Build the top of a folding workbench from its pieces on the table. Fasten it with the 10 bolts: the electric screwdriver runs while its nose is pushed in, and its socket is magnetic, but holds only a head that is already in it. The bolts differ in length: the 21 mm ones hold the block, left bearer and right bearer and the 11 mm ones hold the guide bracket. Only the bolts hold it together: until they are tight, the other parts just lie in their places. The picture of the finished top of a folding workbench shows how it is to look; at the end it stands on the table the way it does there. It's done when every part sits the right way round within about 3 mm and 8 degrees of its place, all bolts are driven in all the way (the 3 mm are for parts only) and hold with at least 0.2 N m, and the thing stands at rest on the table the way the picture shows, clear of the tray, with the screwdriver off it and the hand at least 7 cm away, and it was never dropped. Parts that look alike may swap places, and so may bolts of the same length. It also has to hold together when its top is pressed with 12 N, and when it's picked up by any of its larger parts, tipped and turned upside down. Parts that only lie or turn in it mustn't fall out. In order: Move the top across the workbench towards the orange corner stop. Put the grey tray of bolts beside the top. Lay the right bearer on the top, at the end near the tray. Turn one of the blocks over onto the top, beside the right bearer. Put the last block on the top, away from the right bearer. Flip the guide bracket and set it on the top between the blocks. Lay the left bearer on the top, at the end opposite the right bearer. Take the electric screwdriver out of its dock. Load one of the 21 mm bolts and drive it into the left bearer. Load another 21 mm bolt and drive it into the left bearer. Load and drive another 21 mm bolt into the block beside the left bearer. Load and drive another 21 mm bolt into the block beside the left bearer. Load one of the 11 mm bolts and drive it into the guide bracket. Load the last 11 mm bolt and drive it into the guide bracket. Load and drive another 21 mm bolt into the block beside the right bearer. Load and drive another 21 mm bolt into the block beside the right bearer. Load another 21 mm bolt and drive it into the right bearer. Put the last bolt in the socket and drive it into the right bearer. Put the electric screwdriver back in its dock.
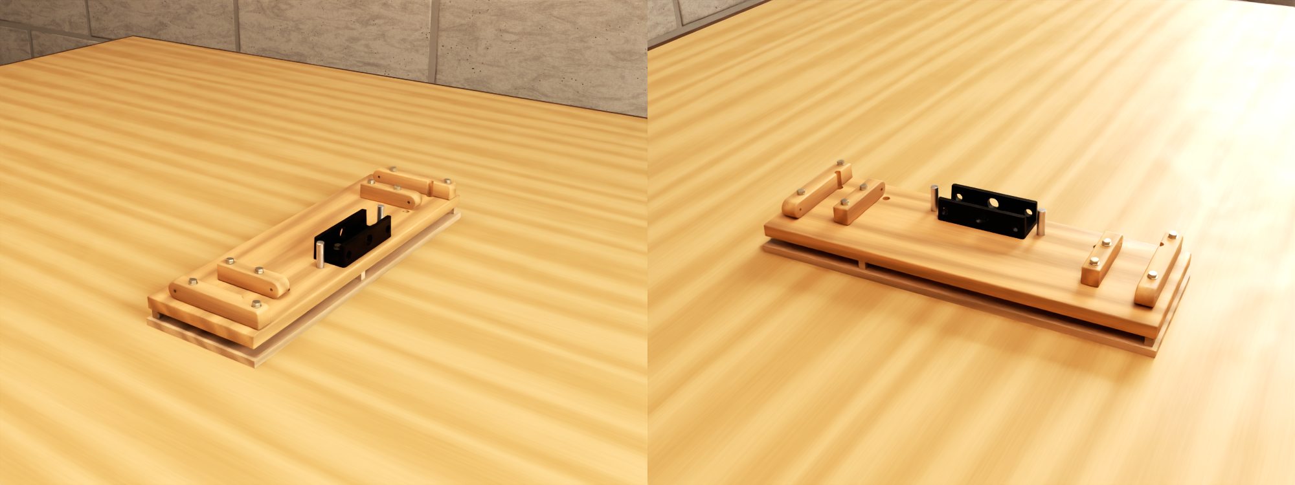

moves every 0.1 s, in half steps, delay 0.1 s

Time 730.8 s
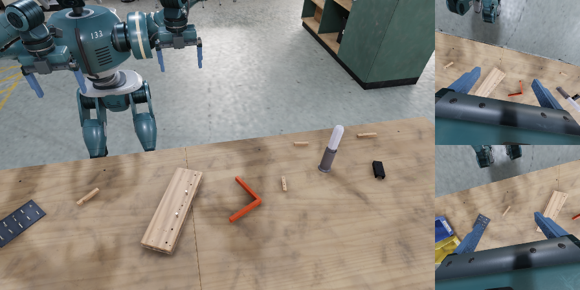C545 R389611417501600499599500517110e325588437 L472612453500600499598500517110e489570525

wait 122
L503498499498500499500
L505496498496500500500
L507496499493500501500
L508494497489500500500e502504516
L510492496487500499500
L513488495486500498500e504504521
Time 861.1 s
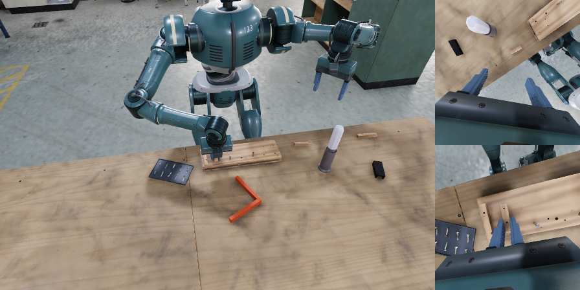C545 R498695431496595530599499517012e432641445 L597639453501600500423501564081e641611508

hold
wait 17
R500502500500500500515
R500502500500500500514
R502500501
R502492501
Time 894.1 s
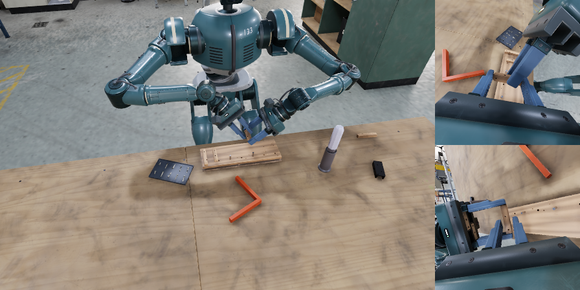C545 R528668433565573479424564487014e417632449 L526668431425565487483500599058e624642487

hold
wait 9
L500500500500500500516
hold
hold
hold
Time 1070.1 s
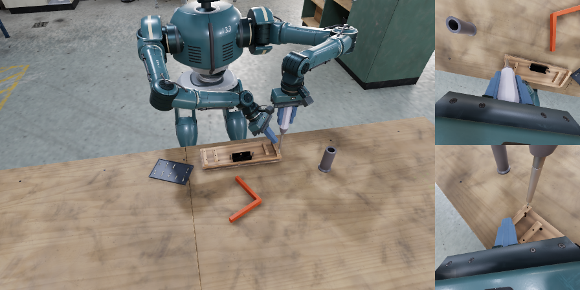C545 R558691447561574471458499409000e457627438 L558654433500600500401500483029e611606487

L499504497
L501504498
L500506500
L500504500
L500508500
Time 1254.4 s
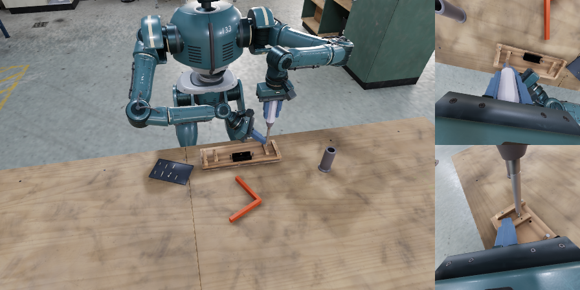C545 R548690446579558481477499403000e431650443 L547652439500600501401500483029e608614482

hold
hold
hold
hold
hold
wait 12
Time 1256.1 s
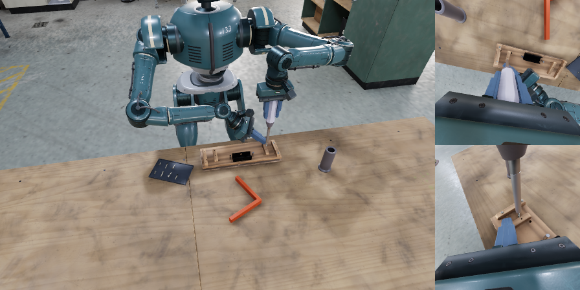C545 R548690446579558481477499403000e431650443 L547652439500600501401500483029e608614482

hold
hold
hold
hold
hold
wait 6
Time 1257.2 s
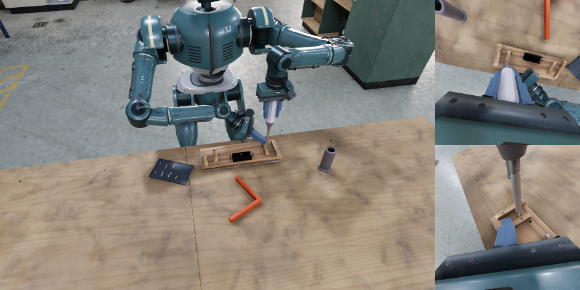C545 R548690446579558481477499403000e431650443 L547652439500600501401500483029e608614482

hold
L499500497
L500502496
L500504496
L500506496
L500506496
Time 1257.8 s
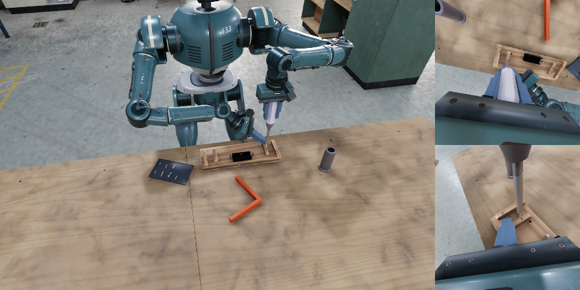C545 R548690446579558481477499403000e431650443 L547653439500600501401500483029e607614481

L501506498
L500506500
L499504502
L499504502
L499504502
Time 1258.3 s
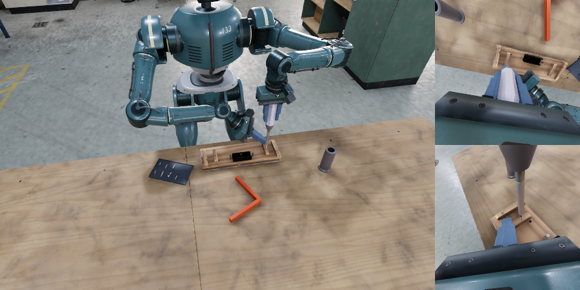C545 R548690446579558481477499403000e431650443 L547655438500600501401500483029e607615481

L500504500
L502504501
L502506501
L500504500
hold
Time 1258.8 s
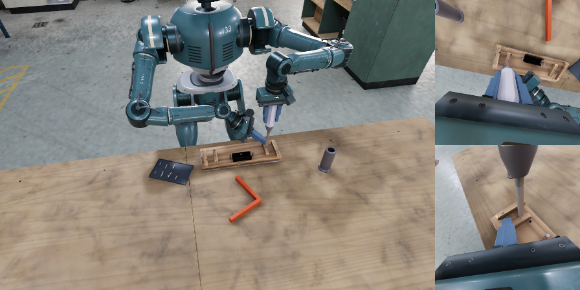C545 R548690446579558481477499403000e431650443 L547657438500600501401500483029e607615482

hold
hold
hold
hold
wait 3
L500502500
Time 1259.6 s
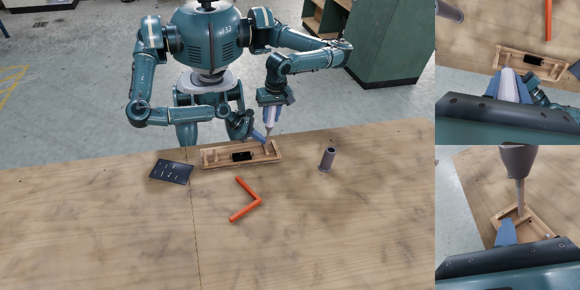C545 R548690446579558481477499403000e431650443 L547657438500600501401500483029e607615481

L500506500
L500508500
L499506502
L499506502
L500506500
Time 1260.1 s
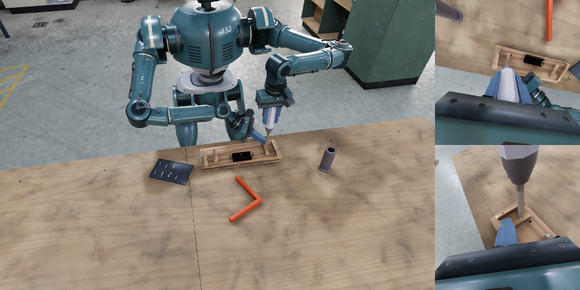C545 R548690446579558481477499403000e431650443 L547659438500600501401500483029e608616482

L500506500
L500506500
L502508501
hold
L500508500
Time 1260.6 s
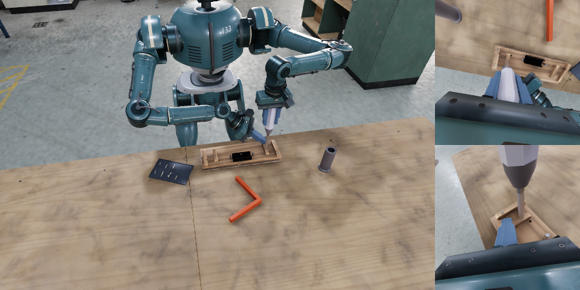C545 R548690446579558481477499403000e431650443 L547659438499600501401500483029e608617482

hold
L499508502
hold
L502508501
hold
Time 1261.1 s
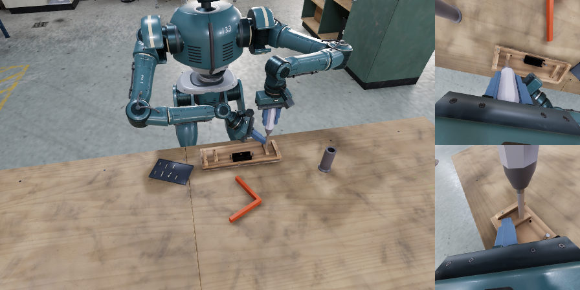C545 R548690446579558481477499403000e431650443 L547660438500600500401500483029e608617482

L502508501
hold
L500508500
L500510500
hold
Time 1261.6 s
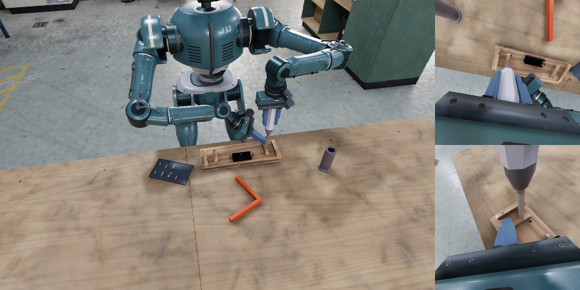C545 R548690447579558481477499403000e431650443 L547660438500600501401500483029e608617482

hold
hold
hold
hold
hold
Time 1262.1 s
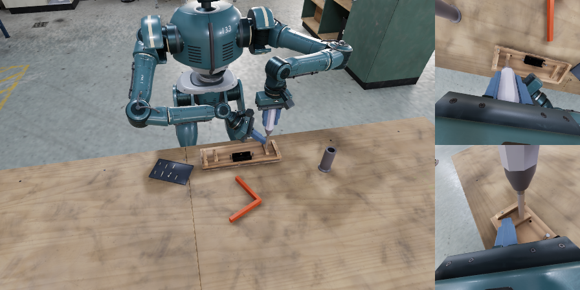C545 R548690447579558481477499403000e431650443 L547660438500600501401500483029e608617482

hold
L502510501
hold
hold
hold
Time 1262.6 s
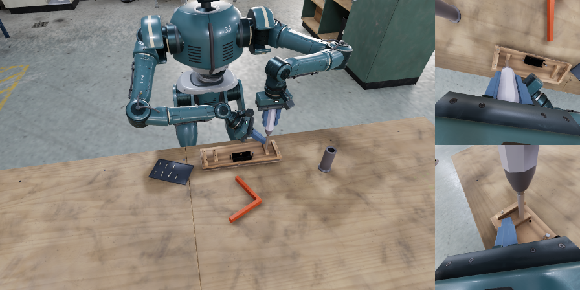C545 R548690447579558481477499403000e431650443 L547661438500600500401500483029e608617482

hold
hold
L499508502
hold
L500510500
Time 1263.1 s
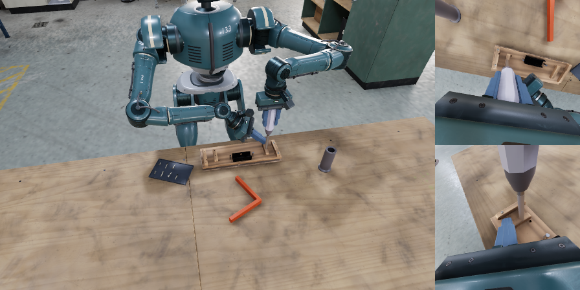C545 R548690447579558481477499403000e431650443 L547661438500600500401500483029e608617482

hold
hold
hold
hold
hold
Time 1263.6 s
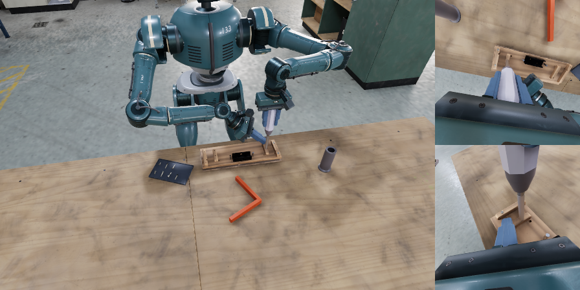C545 R548690447579558481477499403000e431650443 L547661438500600501401500483029e608617482

hold
hold
L502510501
hold
hold
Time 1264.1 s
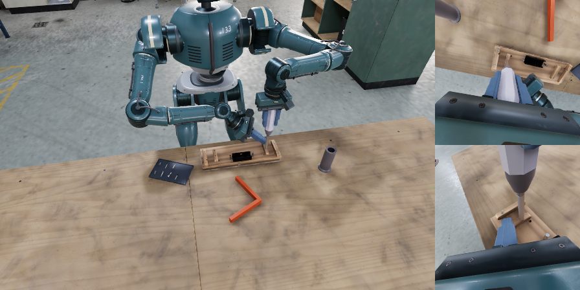C545 R548690447579558481477499403000e430650443 L547661438500600501401500483029e608618482

hold
hold
hold
hold
L499510502
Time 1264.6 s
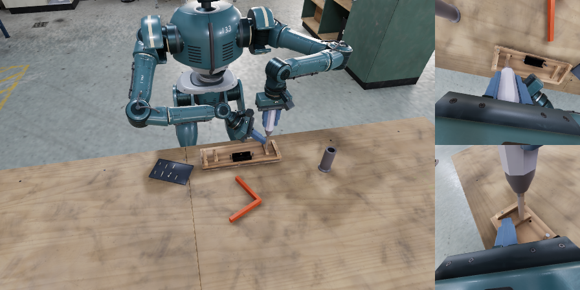C545 R548690446579558481477499403000e430650443 L547661438500600501401500483029e608618482

hold
hold
hold
hold
hold
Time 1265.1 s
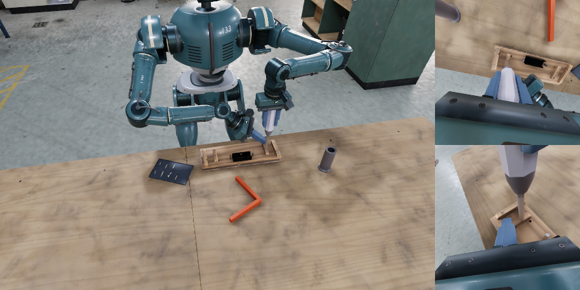C545 R548690446579558481477499403000e430650443 L547661438500600500401500483029e608618482

hold
hold
hold
Le483582495
hold
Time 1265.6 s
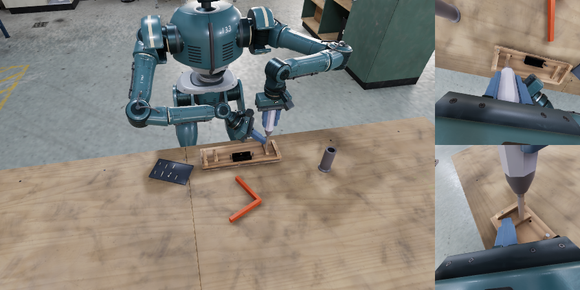C545 R548690447579558481477499403000e430650443 L547661438500600500401500483029e606623481

hold
hold
hold
hold
hold
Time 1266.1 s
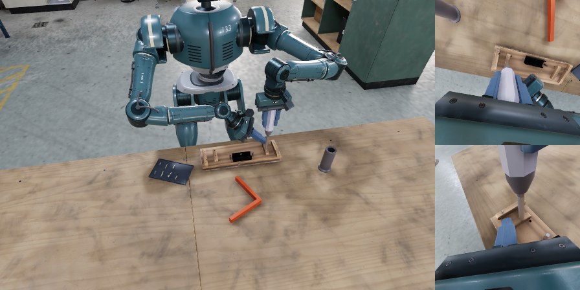C545 R548690447579558481477499403000e430650443 L547661438500600500401500483029e605628481

L502506501
L500504500e502494501
L500500500
L500494500e504480500
L501486503
L499476502e504466500
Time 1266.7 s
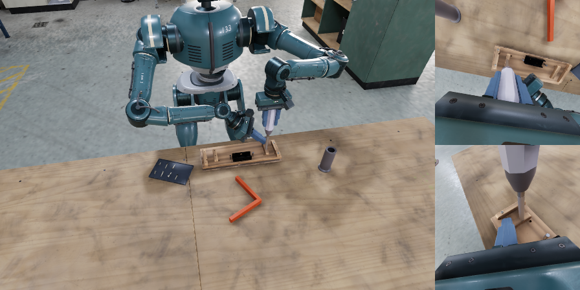C545 R548690447579558481477499403000e430650443 L547660438500600501401500483029e606624481

L499468502e503458497
L498474499
R500500500 L498482495499500502500e504476502
R501494498 L493486486498500510500
R495484496498498504500 L482488475495500522500e508494508
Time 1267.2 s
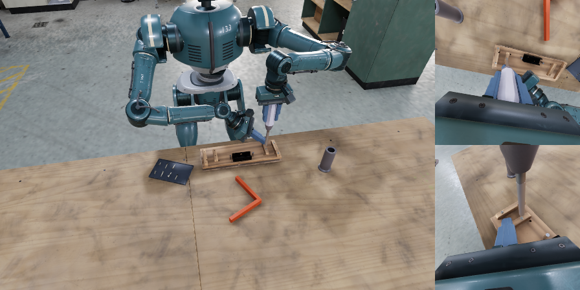C545 R548690446579558481477499403000e431648443 L546654437497600500402497483029e607617481

R483476493494494508500 L471488462493500538500
R467466486490490513500 L460480446492500551500
R447464476485484520500 L453478437490500559500
R429470468482476527514e461386473 L453480437489500556500
R415474460478472532506 L459484448491500546500
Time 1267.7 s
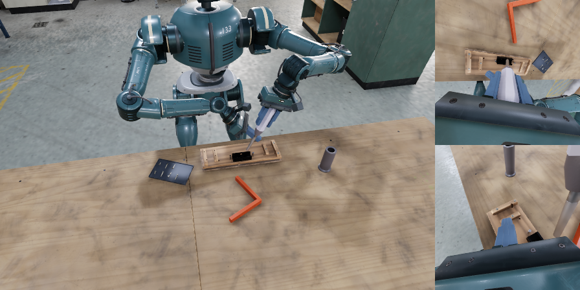C545 R537682441572568483490486401003e424631437 L536650424455589494412454485029e608623483

R407478459476468536504 L468492463492500534500
R402484459478464536500e460380503 L480500481496500520500
R401488456481464535500 L489502491e498510499
R399494456483462536500 L493502497
R396504458484460537504 L496506500
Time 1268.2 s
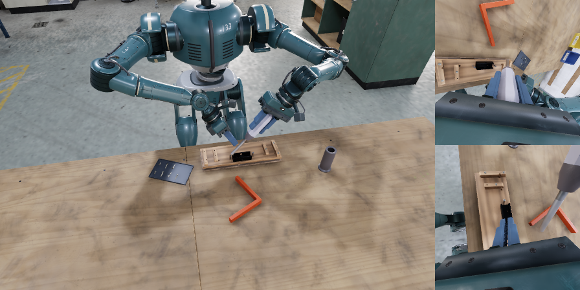C545 R511679430552585488527470408004e413604438 L531650419441580491421440487029e606627482

R399500456487460536500 L498496499
R399506456490460535500
R401512456491458533500
R401520456493456532503
R404528460495456533500
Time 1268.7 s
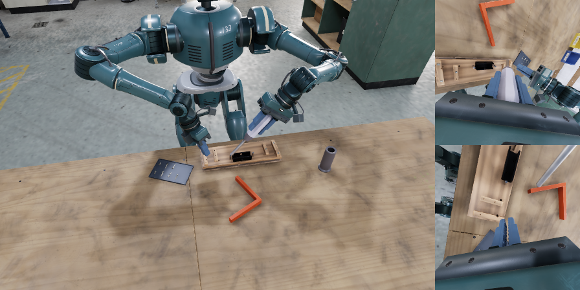C545 R485681419528596493566476429008e403600442 L530650418441580491421440487029e606627482

R406536460498456532500e492504503
R410542462498456530500
R420542464499460528500 L500498500499500502500
R434540472501468522500
R454534481502478516500
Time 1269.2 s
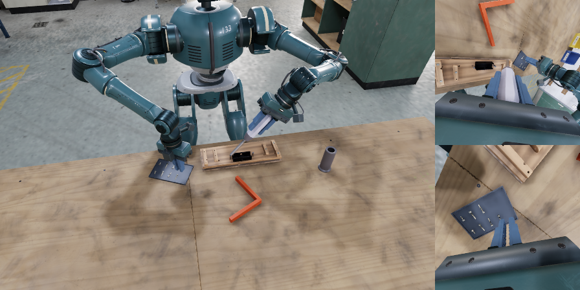C545 R463691409505600499591495458008e401603442 L530650418441580491421440487029e606627482

R474528489501486509500
R489518495
R496508498499498502500
hold
hold
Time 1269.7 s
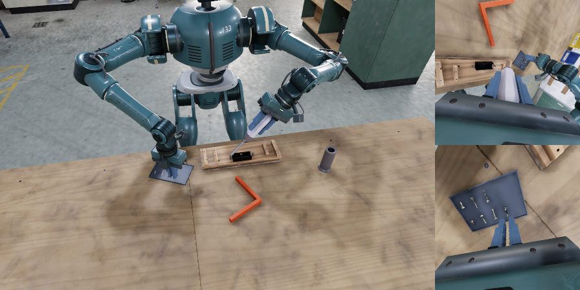C545 R459695408500600499593500464008e402605442 L530650418441580491421440487029e606627482

hold
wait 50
R501504503
R502508505
R505514509
R507520509
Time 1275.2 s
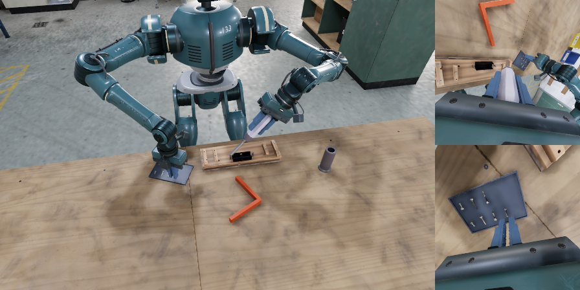C545 R460697409500600499593499464008e403605441 L530650418441580491421440487029e606627482

R505524509
R503522508
R501516503
R502510501
R500504500
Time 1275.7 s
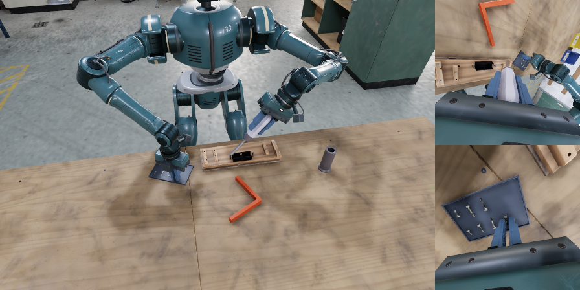C545 R461701410500600499593499464008e404608441 L530650418441580491421440487029e606627482

hold
R499504502500500500492
hold
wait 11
R500502500
R499494502
